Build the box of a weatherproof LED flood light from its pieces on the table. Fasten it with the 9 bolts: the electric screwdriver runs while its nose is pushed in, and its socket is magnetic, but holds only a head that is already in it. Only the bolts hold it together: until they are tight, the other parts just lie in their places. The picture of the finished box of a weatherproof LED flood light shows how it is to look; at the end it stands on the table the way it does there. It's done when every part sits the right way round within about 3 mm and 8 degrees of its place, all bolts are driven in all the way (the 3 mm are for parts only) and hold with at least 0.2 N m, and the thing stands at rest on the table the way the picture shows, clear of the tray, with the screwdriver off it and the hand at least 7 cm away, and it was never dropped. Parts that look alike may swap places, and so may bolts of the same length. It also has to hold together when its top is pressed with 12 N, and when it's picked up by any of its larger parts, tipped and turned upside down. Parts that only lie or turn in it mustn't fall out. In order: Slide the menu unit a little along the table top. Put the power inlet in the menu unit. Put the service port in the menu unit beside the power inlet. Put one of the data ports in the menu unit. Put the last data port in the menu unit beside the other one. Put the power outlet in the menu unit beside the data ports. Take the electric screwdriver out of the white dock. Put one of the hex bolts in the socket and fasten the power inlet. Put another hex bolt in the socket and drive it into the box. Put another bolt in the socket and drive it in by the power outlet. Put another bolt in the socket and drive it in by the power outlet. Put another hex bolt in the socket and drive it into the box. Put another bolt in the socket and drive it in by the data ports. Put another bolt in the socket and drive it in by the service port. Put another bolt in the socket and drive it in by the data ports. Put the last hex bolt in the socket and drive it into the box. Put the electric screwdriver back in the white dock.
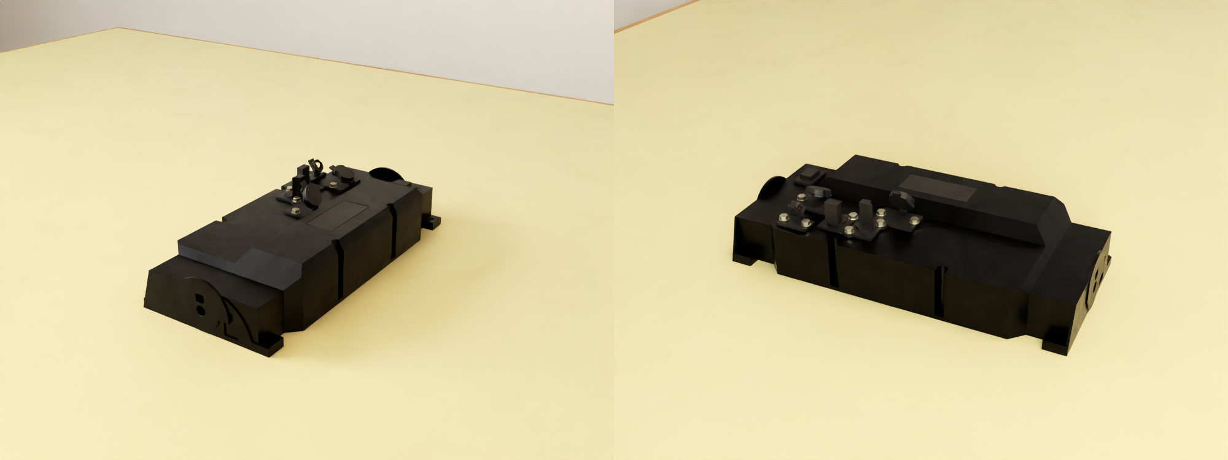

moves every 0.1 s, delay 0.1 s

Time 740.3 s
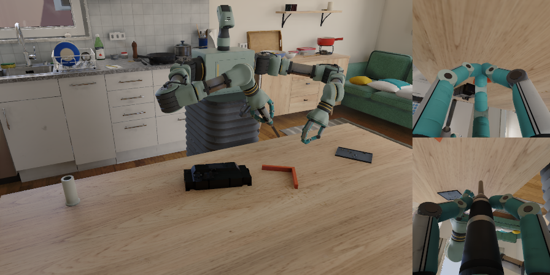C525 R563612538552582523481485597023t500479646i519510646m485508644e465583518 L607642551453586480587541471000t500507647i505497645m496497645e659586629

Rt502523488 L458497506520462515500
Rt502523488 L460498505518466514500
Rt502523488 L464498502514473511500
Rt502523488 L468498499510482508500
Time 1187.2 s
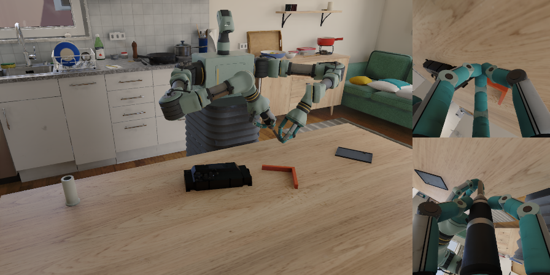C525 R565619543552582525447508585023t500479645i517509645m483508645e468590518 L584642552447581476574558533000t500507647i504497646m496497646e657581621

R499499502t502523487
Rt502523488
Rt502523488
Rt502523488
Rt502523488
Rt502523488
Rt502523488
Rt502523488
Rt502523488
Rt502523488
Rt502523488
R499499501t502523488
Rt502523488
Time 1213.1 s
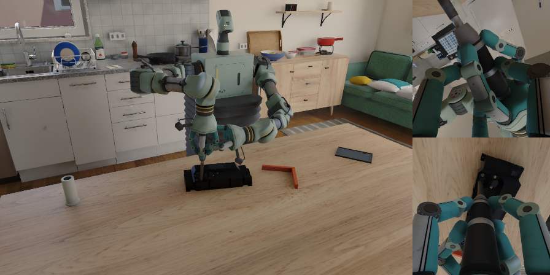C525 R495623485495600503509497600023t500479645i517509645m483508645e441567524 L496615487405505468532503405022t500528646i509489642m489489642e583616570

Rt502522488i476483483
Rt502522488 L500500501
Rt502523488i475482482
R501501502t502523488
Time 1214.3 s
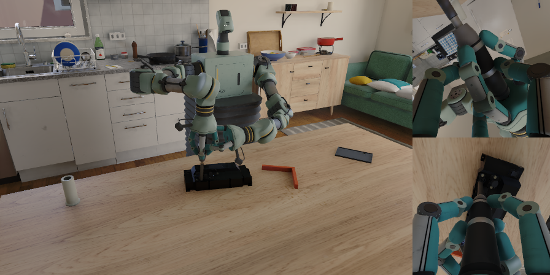C525 R495624485495600503509497600023t500479645i519506645m485510645e441567524 L496615487406505467533503406023t500527645i510488643m488489643e582616570

R501502502t502523488m518484487
Rt502522488i473485482 L499500502i486514488
Rt502522488i474483482 Li488514490m512514490
R501501502t502523488 Lt500475489i489514490
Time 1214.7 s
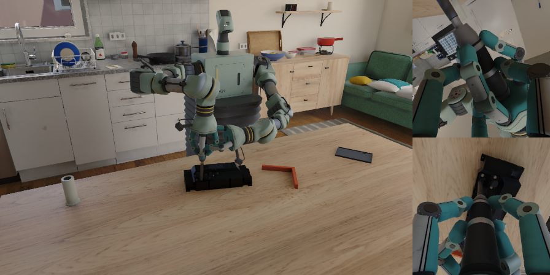C525 R495624485495600503509497600023t500479645i518508645m484508645e441568524 L496615487406505468533503405022t500528645i508488641m491488641e582616570

Rt502523488
Rt502522488
Rt502522489
Rt502522488 Li489515490
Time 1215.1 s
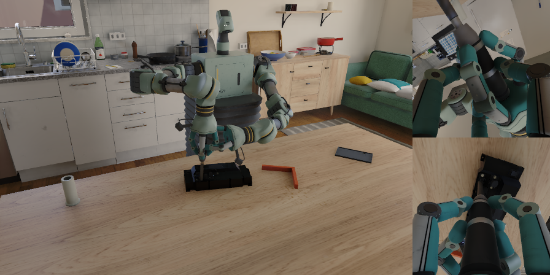C525 R495624485495600503509497600023t500479645i518508645m484508645e441568524 L496615487405505468532503405022t500527645i508488641m491488641e582616570

Rt502523488
Rt502523488 Lm511515491
Rt502522488
Rt502522488 Li490515491
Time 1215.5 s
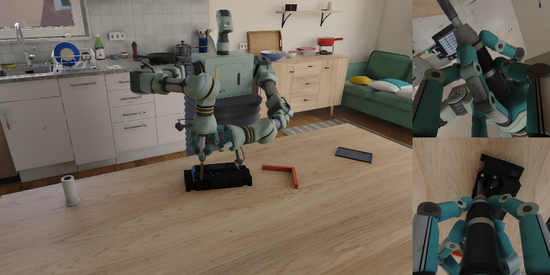C525 R495624485495600503509497600023t500479645i518508645m484508645e441568524 L496615487405505468532503405022t500527645i508488641m491488641e582616570

Rt502522488
Rt502523488i474484482
Rt502523488 Lm510515491
Rt502523488
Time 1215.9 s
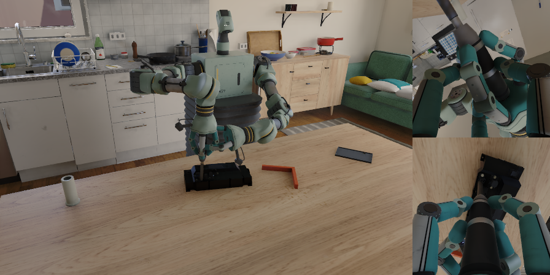C525 R495624485495600503509497600023t500479645i518508645m484508645e441568524 L496615487405505468532503405022t500527645i508488641m491488641e582616570

Rt502523488 Li490516491
Rt502523488
Rt502523488 Lm510516491
R501502502t501515493i482489489m513490492
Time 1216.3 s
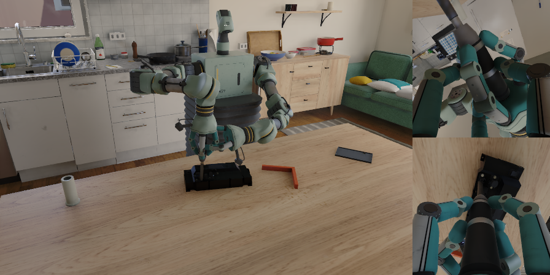C525 R495624485495600503509497600023t500479645i518508645m484508645e441568524 L496615487405505468532503405022t500527645i508488641m491488641e582616570

Rt500504498i495497498m503497498 Li491516491
Rt500499500i501500500m499500500
Rt500498500i502501500m498501500
Rt500497500i503502500m497502500 Lm509516491
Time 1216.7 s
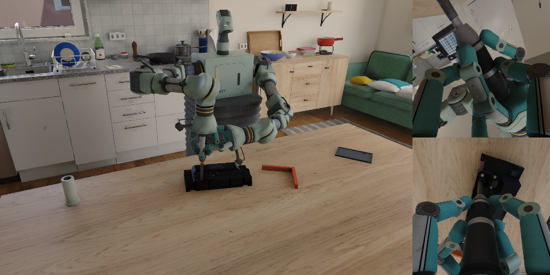C525 R495624485495600503509497600027t500477646i519509646m482509645e440568524 L496615487405505468532503405022t500528645i508488641m491488641e582616570

Rt500496500i503502500m497502500
hold
Rt500499500i503502500m497502500 Lt500474488
Rt500499501i503503501m496503501
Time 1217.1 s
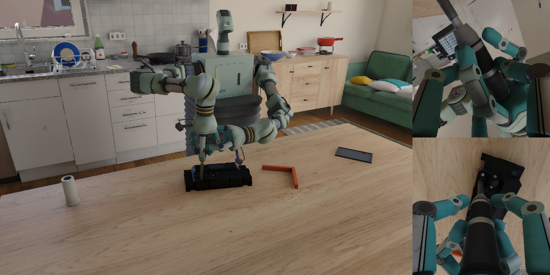C525 R495624485496600503509497600034t500473646i522511646m479511645e440568524 L496615487405505468532503405022t500528645i508488641m491488641e582616570

R500501501500500500500
R500501500499500500500t500498501
Ri501501500 Li492517491
Rm499501501
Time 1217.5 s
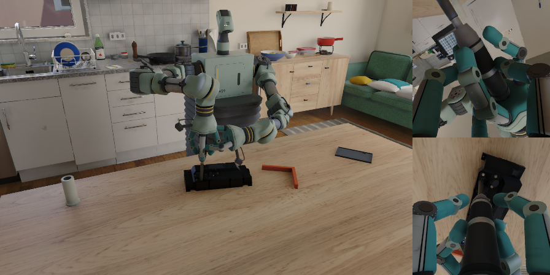C525 R495624485496600503509498600040t500472647i525513647m476513646e440568524 L496615487405505468532503405022t500528645i508488641m491488641e582616570

Lm508517492
Rt500506500i494498500m504498500
Rt500507500i494497500m505497500
Rt500508497i490495496m510494496
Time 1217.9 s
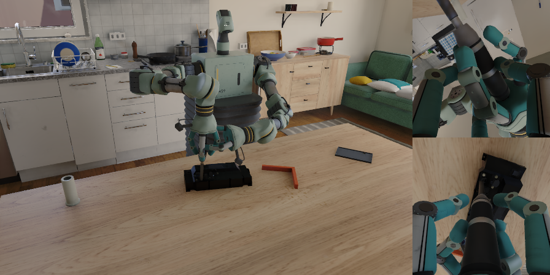C525 R495624485496600502509498600037t500474647i523513647m477513647e440568524 L496615487405505468532503405022t500528645i508488641m491488641e582616570

Rt500516493i480488490m521488490
Rt500524487i471483481m529484481 Li492517492
Rm525486484
Rt500522489 Li493517492
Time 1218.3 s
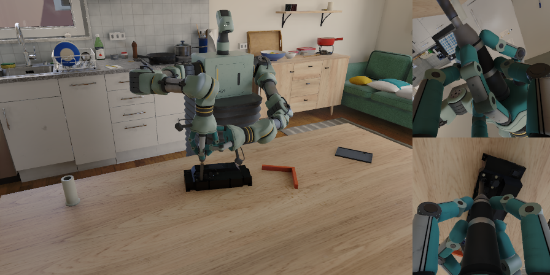C525 R495624485496600502509498600024t500479645i518511645m484509644e440568524 L496615487405505468532503405022t500528645i508488641m491488641e582616570

hold
R500500501
R500497501 L500496502m507517492
R500495501 L500494502
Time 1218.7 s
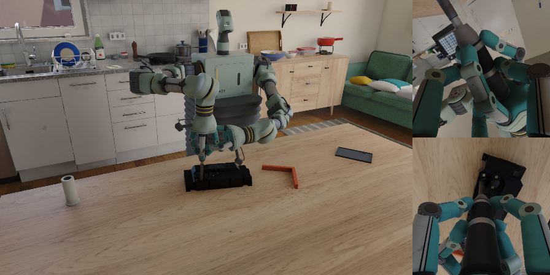C525 R495624485496600502509498600023t500480645i518511645m485509644e440568524 L496615487405505468532503405022t500528645i508488641m491489641e582616570

R500495502i473483482m524486484 L500494502
R500497502
hold
L500496503
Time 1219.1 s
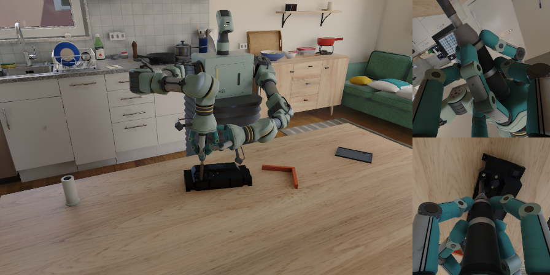C525 R495623484496600502509498600023t500480645i518511645m484509644e440567524 L496614486405506468532503405022t500528645i508488641m491489641e583616569

Lt500473487
Lm506517493
hold
Li494517492
